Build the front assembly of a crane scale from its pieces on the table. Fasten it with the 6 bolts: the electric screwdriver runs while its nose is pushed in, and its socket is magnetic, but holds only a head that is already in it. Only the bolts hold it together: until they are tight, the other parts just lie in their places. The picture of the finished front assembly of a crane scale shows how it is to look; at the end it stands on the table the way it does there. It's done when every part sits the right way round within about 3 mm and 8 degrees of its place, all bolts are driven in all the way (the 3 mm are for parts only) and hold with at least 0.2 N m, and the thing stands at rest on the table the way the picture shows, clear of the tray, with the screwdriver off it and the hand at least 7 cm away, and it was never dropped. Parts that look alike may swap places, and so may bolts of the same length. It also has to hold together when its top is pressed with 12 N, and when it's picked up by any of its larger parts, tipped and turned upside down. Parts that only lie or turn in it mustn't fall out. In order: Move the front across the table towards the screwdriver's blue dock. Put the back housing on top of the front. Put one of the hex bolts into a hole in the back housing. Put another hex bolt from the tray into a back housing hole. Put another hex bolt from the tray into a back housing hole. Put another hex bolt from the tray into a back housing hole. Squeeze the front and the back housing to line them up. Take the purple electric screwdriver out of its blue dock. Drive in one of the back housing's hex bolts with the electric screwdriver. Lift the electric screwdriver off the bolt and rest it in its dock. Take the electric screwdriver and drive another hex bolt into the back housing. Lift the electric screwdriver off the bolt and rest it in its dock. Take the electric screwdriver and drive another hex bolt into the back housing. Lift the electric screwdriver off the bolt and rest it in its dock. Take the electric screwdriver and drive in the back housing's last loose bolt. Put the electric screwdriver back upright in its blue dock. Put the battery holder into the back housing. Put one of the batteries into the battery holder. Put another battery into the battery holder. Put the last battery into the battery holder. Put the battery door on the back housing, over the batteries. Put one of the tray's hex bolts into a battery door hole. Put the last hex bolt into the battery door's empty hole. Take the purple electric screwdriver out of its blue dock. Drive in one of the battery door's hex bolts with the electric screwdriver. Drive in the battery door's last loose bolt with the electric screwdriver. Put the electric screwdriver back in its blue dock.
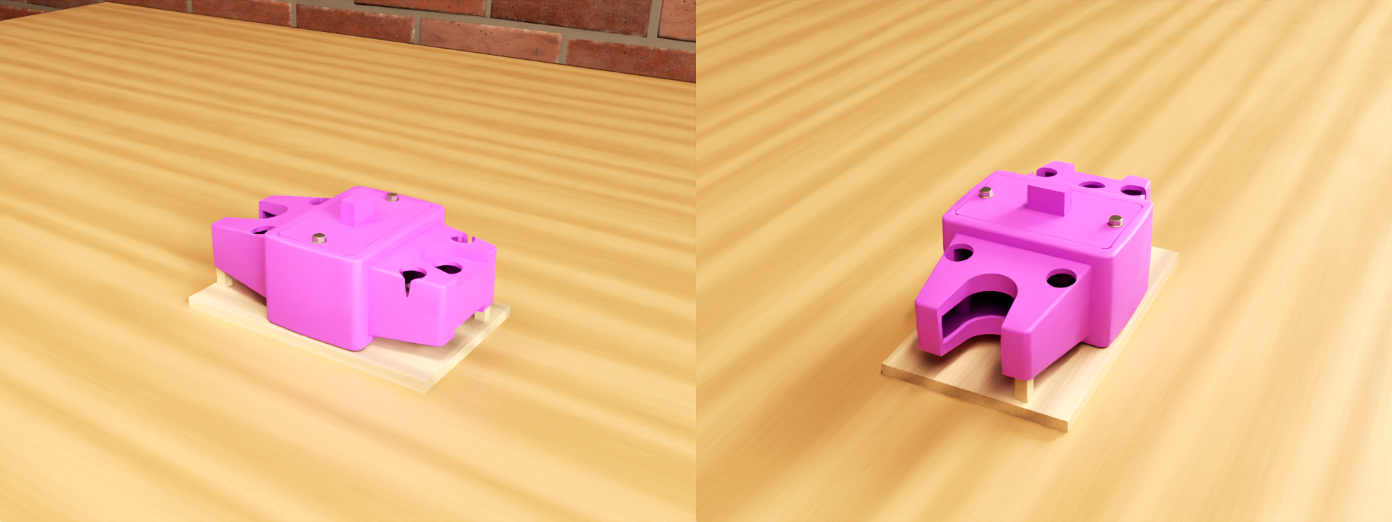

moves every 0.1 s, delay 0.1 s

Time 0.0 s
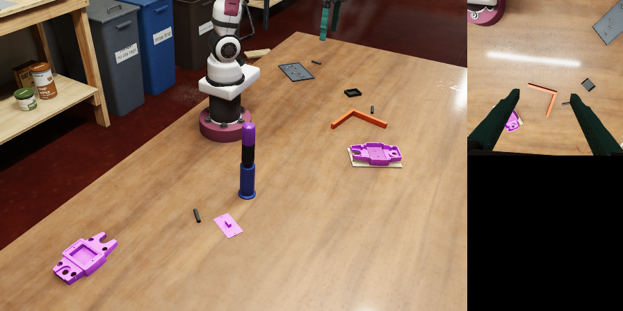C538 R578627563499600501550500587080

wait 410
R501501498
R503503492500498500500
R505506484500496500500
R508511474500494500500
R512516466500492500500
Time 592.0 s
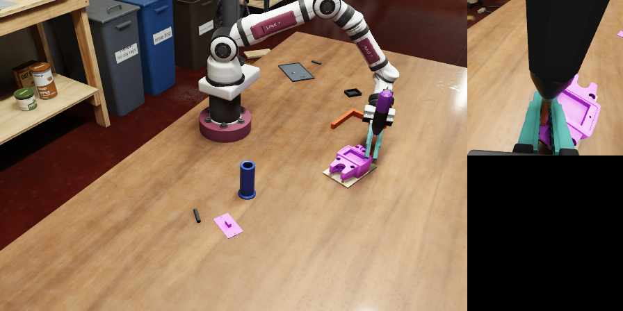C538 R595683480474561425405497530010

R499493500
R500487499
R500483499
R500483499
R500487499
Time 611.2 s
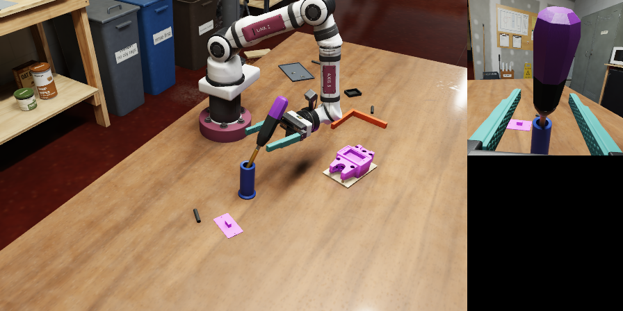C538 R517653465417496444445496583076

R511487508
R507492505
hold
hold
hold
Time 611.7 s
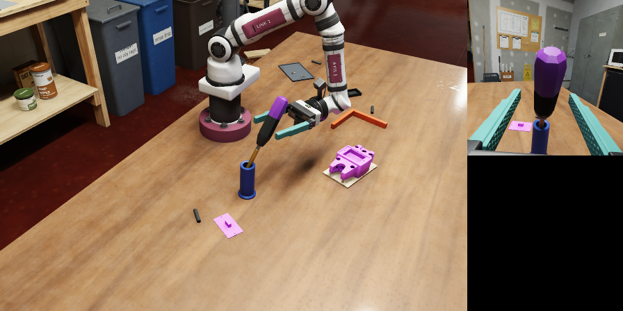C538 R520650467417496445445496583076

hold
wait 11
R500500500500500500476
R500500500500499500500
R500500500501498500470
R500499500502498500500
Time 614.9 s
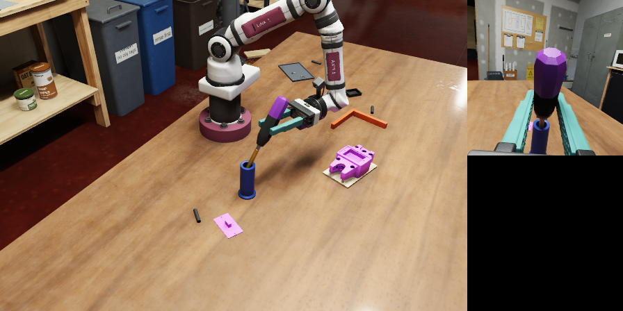C538 R520649467419497442442494581032

R494496496504502493500
R491494494506503490500
R488495492507502487500
R487498491509501486500
R486501490510501485500
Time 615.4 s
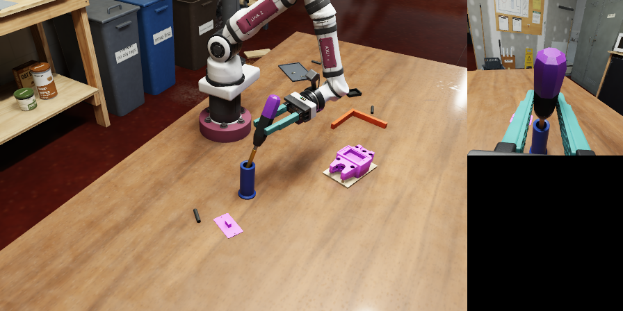C538 R516648465418515445444496583032

R485503490510501485500
R486507491509500486500
R488510492508499488500
R492518494505500492500
R497526498
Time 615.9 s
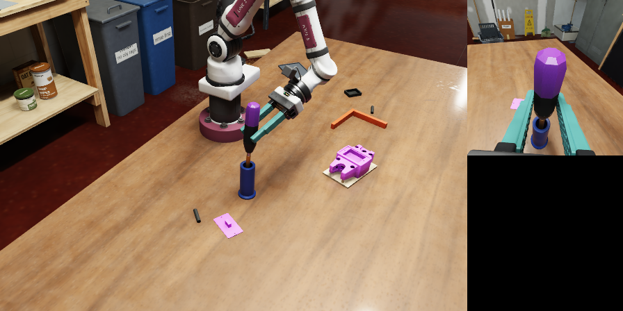C538 R509651460426545451443496582032

R500525500
R501518500
R500512500
R500509500
R500505500
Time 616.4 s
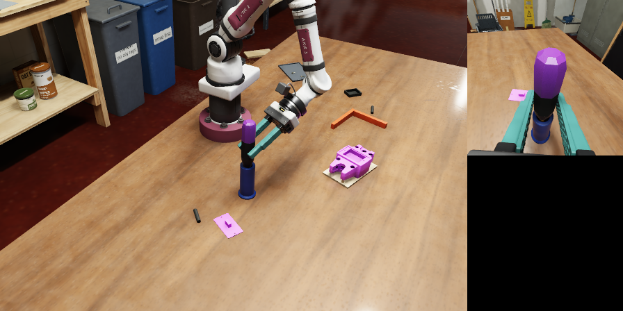C538 R508663459427548452443496582032

hold
hold
hold
R499500499500499500500
R499500499500499500524
hold
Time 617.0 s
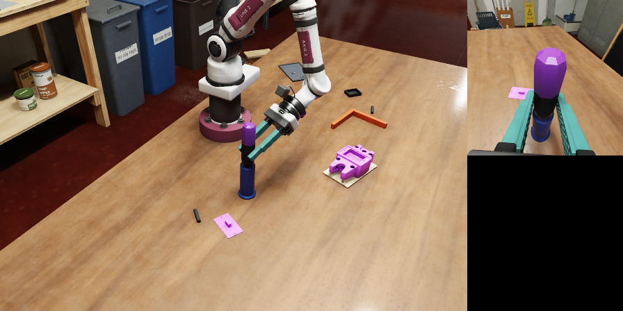C538 R508663459427549452443496582032

hold
hold
R500500500
hold
hold
hold
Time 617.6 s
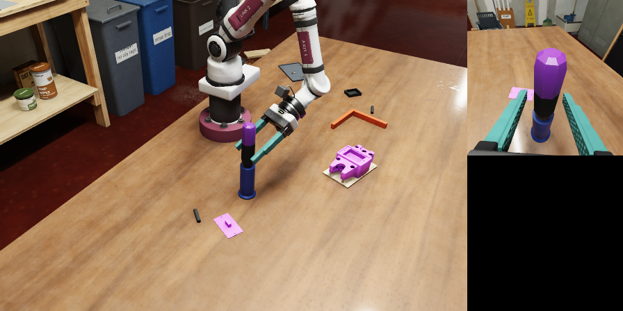C538 R508663459427548451443496582056

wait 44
R505499504
R512497508
R521492514
R528487520
R534482523499501499500
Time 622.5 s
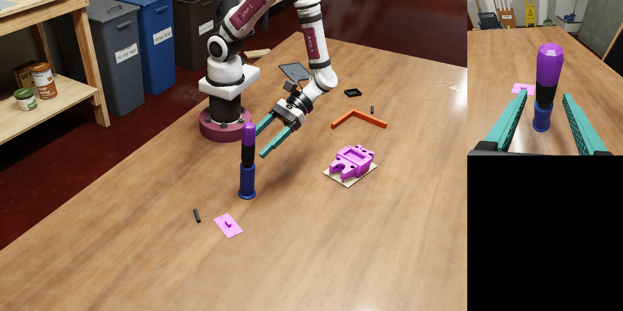C538 R515661464427548451443496582056

R537479524498502497496
R537484520496504492500
R535493516493506488492
R534499514492507486500
R533502514492508485497
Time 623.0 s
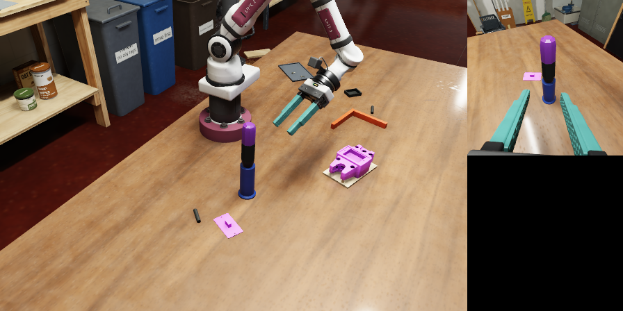C538 R534654474431553451448511585048

R533503515492508485500
R533503517493508485496
R533503519493508484500
R533503520494508484496
R533504521495509485500
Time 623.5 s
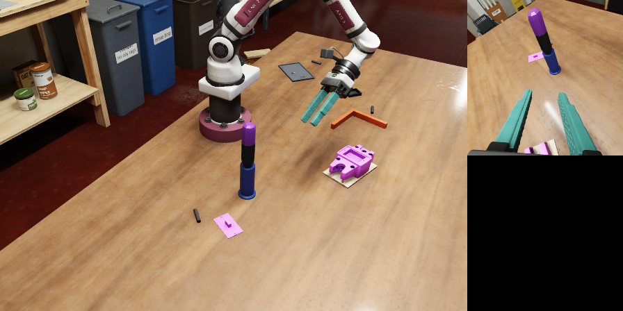C538 R553655483440564452467535588037

R532505523495510485497
R532505525495510484500
R532505527496510484496
R532506529497510484500
R532506530498510484496
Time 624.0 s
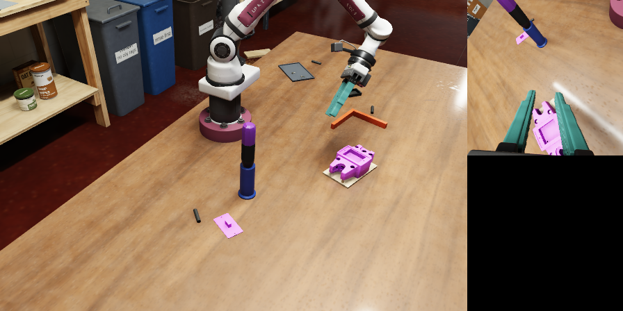C538 R571658496451575455494549587030

R531506532498511485500
R531507534499512485496
R530507536500512485500
R529507538500512485496
R528508540501512485500
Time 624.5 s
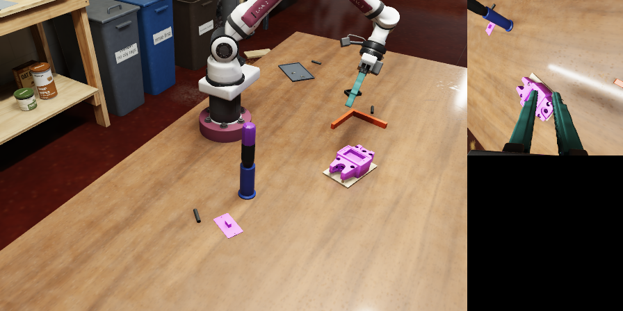C538 R588661513464584460524550583018

R527509541502513486496
R526509543502513486500
R525509545503514486500
R523510547504514487500
R522510548505514488500
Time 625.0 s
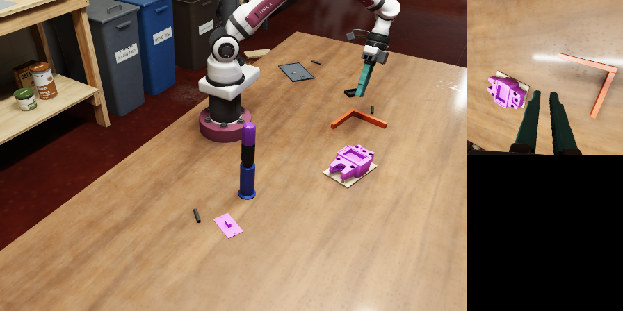C538 R602664535477592469555539574014

R520510550506514488500
R519511551506514489500
R516512552507514490500
R514512553507515490500
R512512554508515491500
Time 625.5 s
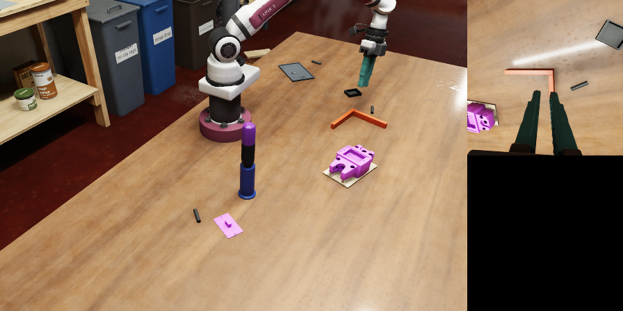C538 R612670561489598482577520560014

R510512554509514492500
R507513554509514493500
R505514554509514494500
R503520544508512495500
R502527531506508497500
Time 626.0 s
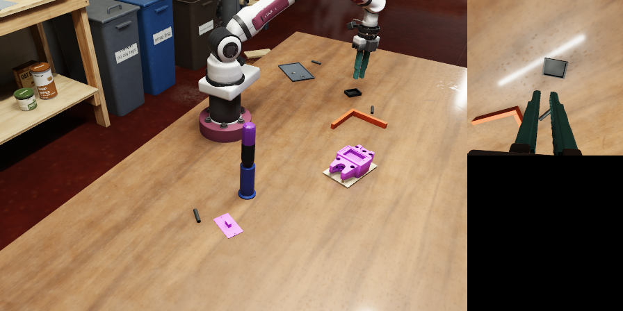C538 R616676589498600496592503540014

R501526517504504498500
R501519507503502499500
R501510501
R501504500
hold
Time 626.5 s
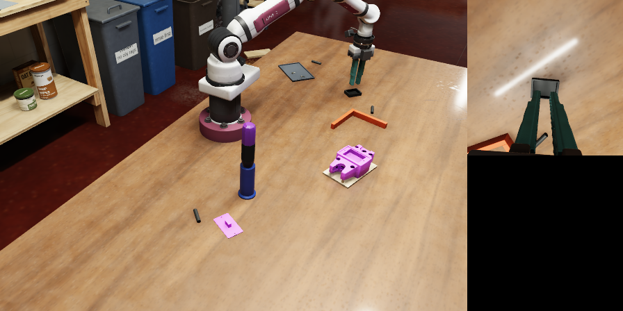C538 R617686595500600501594500534014

R500500500
hold
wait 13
R500502500
R499508499
R499514498
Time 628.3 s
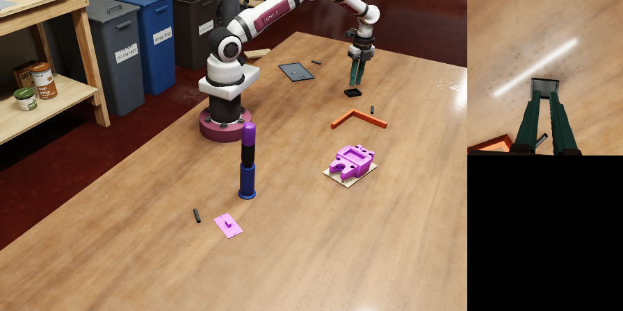C538 R617687595500600501594500534014

R500517499
R500516499
R500513500
R500510500500500499516
R500505500
